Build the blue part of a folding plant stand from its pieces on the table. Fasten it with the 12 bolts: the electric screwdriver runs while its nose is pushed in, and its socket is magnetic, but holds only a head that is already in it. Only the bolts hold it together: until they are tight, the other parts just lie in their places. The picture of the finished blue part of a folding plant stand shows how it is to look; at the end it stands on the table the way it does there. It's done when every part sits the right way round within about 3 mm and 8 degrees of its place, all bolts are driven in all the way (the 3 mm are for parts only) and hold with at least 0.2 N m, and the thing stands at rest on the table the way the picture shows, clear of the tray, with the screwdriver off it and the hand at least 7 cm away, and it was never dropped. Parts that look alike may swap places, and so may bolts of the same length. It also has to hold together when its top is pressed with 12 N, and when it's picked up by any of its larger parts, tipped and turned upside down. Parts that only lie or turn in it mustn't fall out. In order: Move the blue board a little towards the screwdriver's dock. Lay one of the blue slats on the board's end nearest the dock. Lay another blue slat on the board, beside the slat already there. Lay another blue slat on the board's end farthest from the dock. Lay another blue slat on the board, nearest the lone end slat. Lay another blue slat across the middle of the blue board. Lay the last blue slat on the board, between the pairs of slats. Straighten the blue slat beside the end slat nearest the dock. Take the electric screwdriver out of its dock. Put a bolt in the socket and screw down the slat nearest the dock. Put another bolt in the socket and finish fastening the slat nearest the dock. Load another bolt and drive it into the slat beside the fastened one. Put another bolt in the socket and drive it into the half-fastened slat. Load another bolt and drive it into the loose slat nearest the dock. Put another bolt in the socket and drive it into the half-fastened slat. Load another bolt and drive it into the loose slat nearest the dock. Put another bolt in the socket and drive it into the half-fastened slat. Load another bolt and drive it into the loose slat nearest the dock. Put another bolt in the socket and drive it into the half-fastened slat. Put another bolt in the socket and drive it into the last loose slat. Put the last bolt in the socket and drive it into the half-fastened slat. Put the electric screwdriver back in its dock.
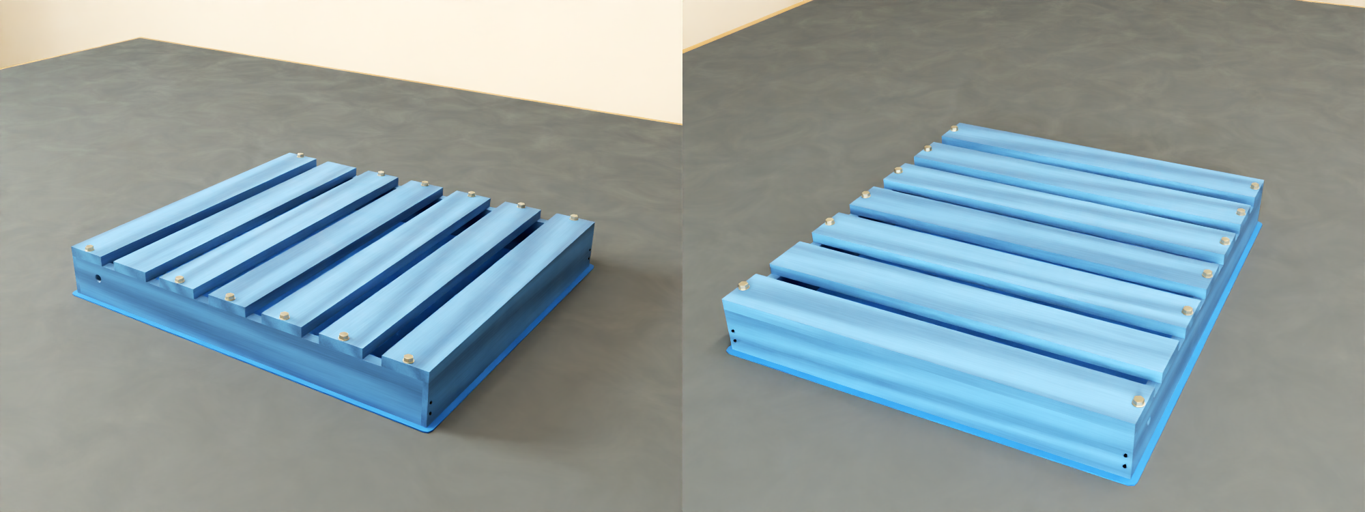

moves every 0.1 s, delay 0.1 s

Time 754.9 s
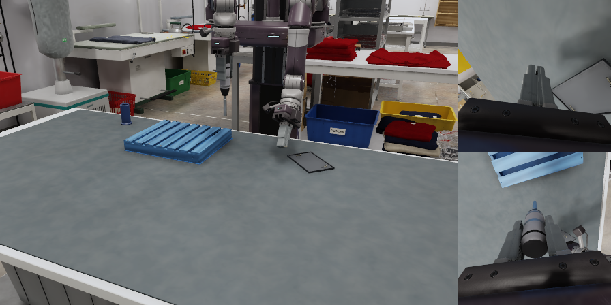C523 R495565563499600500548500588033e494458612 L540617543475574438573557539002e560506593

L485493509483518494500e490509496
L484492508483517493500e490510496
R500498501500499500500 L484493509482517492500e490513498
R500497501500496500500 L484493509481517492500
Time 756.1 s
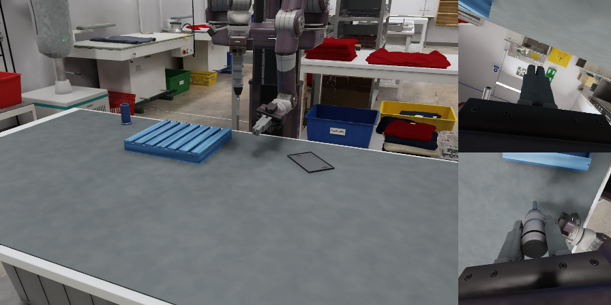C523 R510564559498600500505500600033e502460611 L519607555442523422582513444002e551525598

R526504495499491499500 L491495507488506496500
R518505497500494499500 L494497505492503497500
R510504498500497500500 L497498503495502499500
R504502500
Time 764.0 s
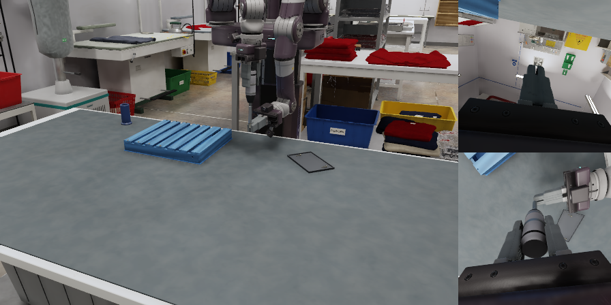C523 R516569557499600500569500572033e506466608 L516605557438514423578501438002e551529599

R501499499
R502498501
R502498503 L500499502
R500499504
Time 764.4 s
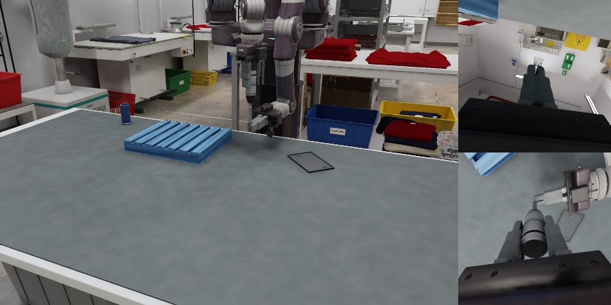C523 R516569557499600501569501572033e506466608 L516605556438514423578501438002e551529599

R498499503500497500500
R499499501500488499500
R500499500500481500500
R500498500500479500500
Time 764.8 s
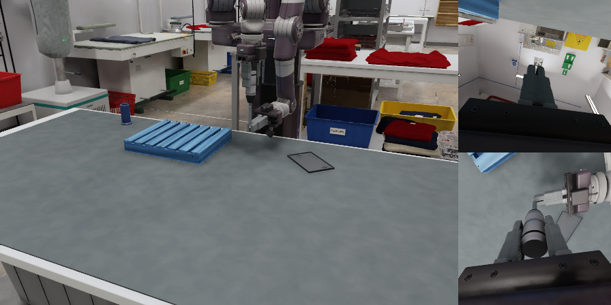C523 R516569557499600500560501580033e506466608 L516605557438514423578501438002e550529599

R500498501500479500500
R500498501500479500500
R500499501500479500500
R500499501500479500500
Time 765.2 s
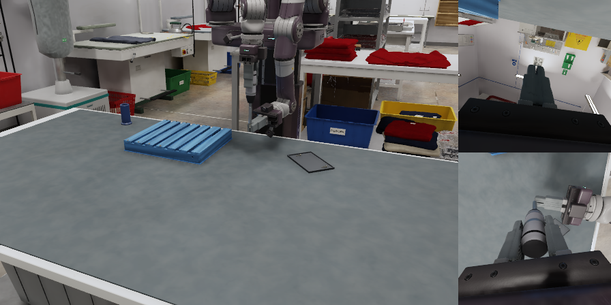C523 R516569557499600500531500595033e506466608 L516605557438514423578501438001e550529599

R500498502499479500500
R500497502499479499500
R500497501500479500500
R500498501500479500500
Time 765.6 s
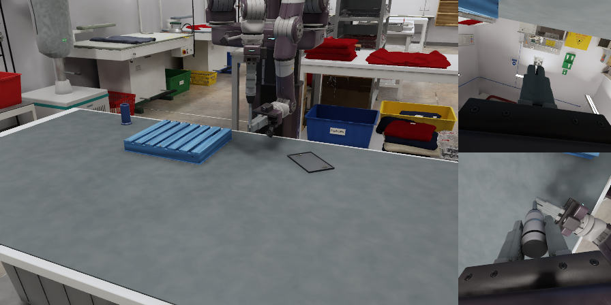C523 R516569557499600499498501600033e506466608 L516605557438514423578501438001e550529599

R500498501500479500500
R500497501500479500500
R500498501500479500500
R500498501500479499500
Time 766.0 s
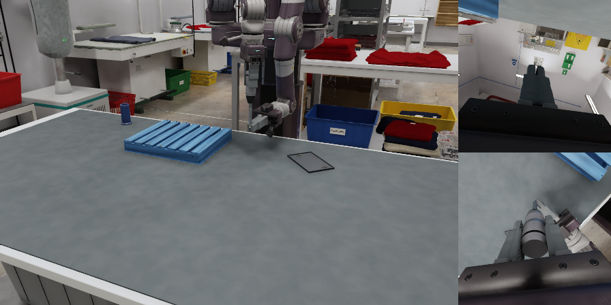C523 R516569557499600499466500594033e506466608 L516605557438514423578501438001e550529599

R500498501500485499500
R501497502500498500500
R501498502499507500500
hold
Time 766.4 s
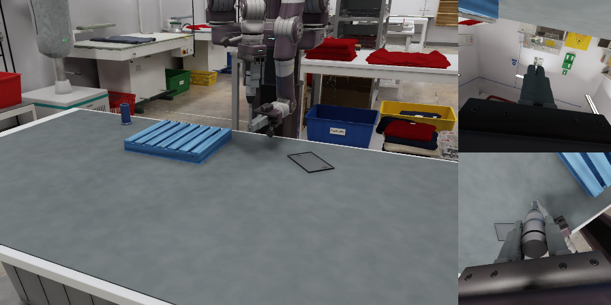C523 R516570557499600499453500588033e506466609 L516605557438514423578501438001e550529599

hold
hold
hold
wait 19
L499499501500500500514
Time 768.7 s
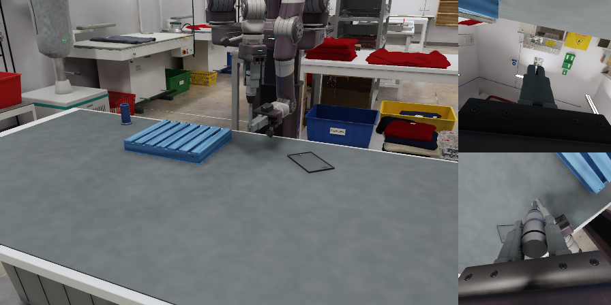C523 R516570557499600499456500590033e506466609 L516605557438514423578501438002e550529599

L499499501500500500510
L500499501
hold
R499498501
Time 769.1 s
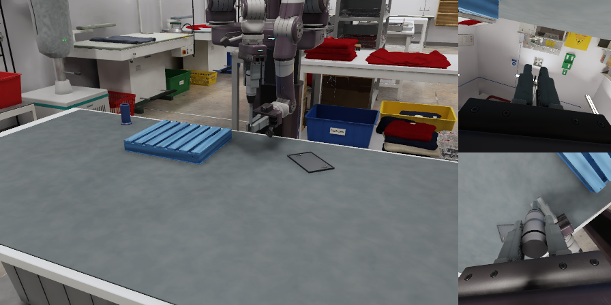C523 R516569557499600499456501590033e506466609 L516605557438514423578501438012e550529599

hold
hold
R500497502 L500499502
R500495502 L501499503
R500494501 L503498505
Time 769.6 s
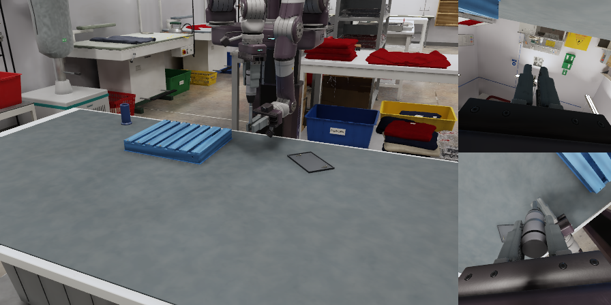C523 R516569557499600499456501590033e506465609 L516605557438514423578501438012e550529600

R499492501 L505498507500500499500
R498490502500501500500 L507499507502499498500
R495489503500503500500 L510501506505498496500
R489489505500507500500 L514504504509497493500e500483491
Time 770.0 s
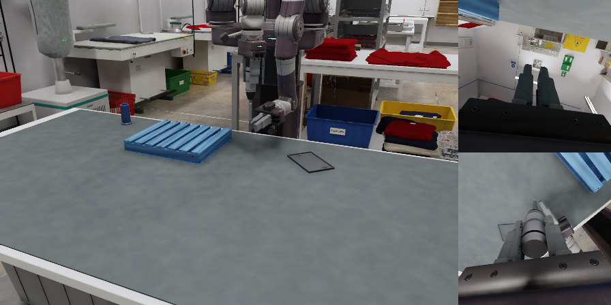C523 R515565557499600499458501591033e505463610 L520606560440519422579501439012e551526599

R483491507500511500500 L516507501513496490500
R475493507500516500500 L519510498518494487500e499470483
R469495510500520500500e482494505 L523512497522493485500
R464497508500522500500 L524512497523492485500
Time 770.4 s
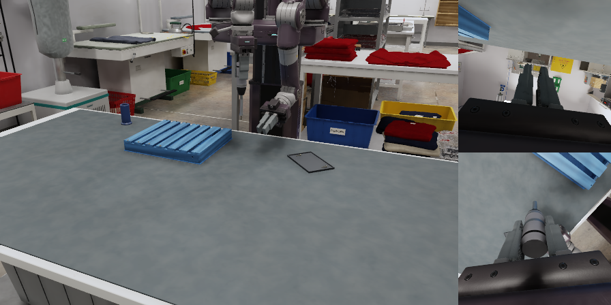C523 R505563560499600499480501598033e499458611 L528610558452549427584501446012e551514592

R460502508501521500500 L524512499524492485500
R458503504500519500500 L522509498524492487500
R457509502500518501500 L522510499524491488500
R457511498500515501500 L521509499523491489500
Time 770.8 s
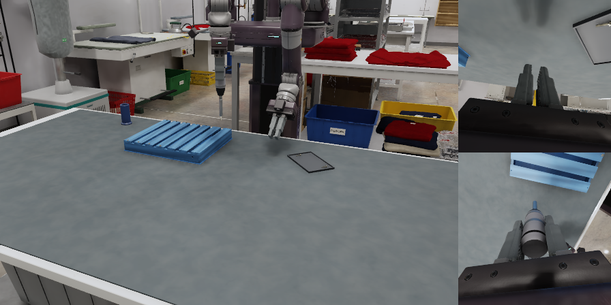C523 R487566562499600500511500599033e489459611 L539616558473580446590501457012e553500586

R456513496500513500500 L520507500523492490500
R456514495499513500500 L520507501523492491500
R456515495499513501500 L520507501522492492500
R457514495499513501500 L518506500520492493500
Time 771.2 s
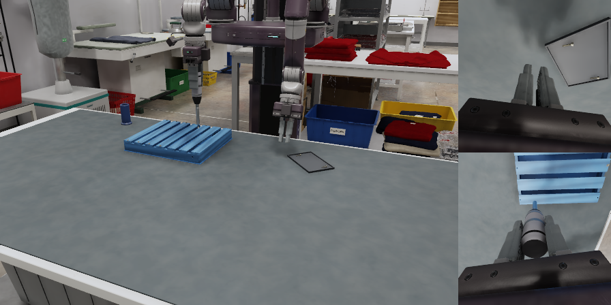C523 R467573559499600500531500595033e477467608 L548619557490596474595501468012e556495580

R461514495499511501500 L516506500518493494500e508505491
R467514496500509500500e480521494 L512508501515494495500
R474513497500508500500 L509509501511496496500
R483512497499505501500 L507510500507497498500
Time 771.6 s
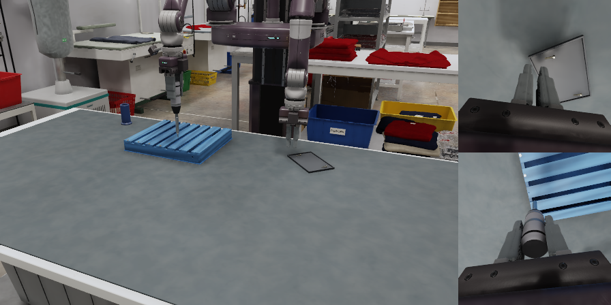C523 R452579557499600500546500589033e468475606 L553623557499600496597500477012e559498576

R491514500500503501500 L504510501
R496509500 L501505500
R499507502 L500503501500500499500
R500504502
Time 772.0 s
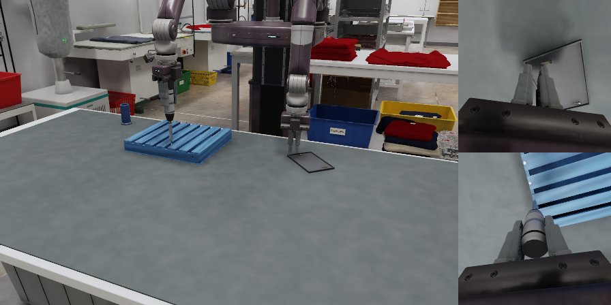C523 R449585557499600500548500588033e467480605 L554627557500600499598500478012e559502575

hold
R501499501
L501499501
hold
hold
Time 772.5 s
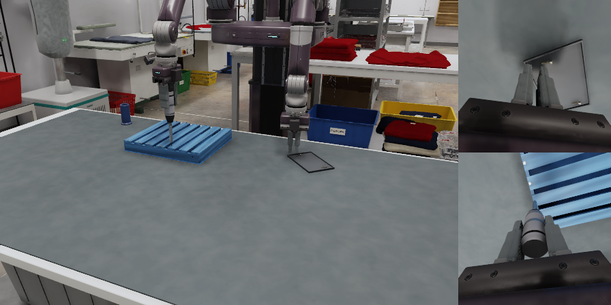C523 R449586557499600500548500588033e467481605 L554627557501600499598499479012e559502575

hold
hold
hold
hold
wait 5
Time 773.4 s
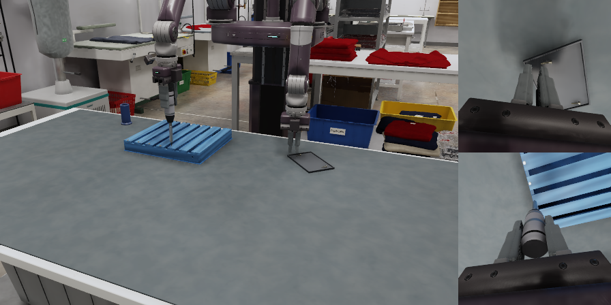C523 R449586557499600500548500588033e467481605 L554627557501600499598499479012e559502575

hold
hold
hold
hold
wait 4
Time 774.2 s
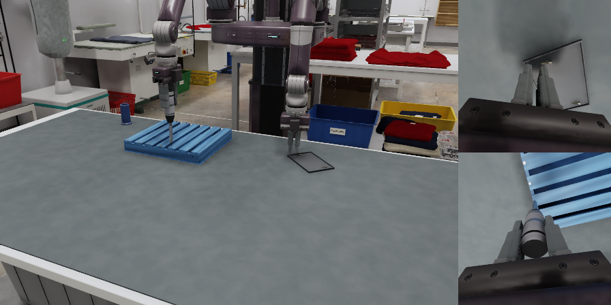C523 R449586557499600500548500588033e467481605 L554627557501600499598499479012e559502575

hold
hold
hold
hold
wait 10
